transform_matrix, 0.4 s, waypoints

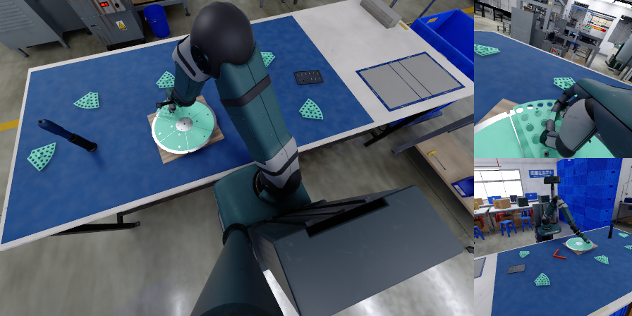R 569 296 60, 7 42 -90, 100 0 8, 6, tips 18 32 107, 19 61 108, 6 45 63. Base. Camera -7 155 676, 34 -12 -93, -33 -95 0
matrix: -0.039 0.996 0.075 0.569 0.907 0.004 0.421 0.296 0.419 0.084 -0.904 0.060; gripper: 0.006; thumb: 0.018 0.032 0.107; index: 0.019 0.061 0.108; middle: 0.006 0.045 0.063
base: 0.000 0.000 0.000

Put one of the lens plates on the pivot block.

matrix: -0.037 0.997 0.075 0.568 0.907 0.002 0.421 0.298 0.419 0.083 -0.904 0.043; gripper: 0.000; thumb: 0.018 0.037 0.105; index: 0.019 0.056 0.105; middle: 0.006 0.044 0.064
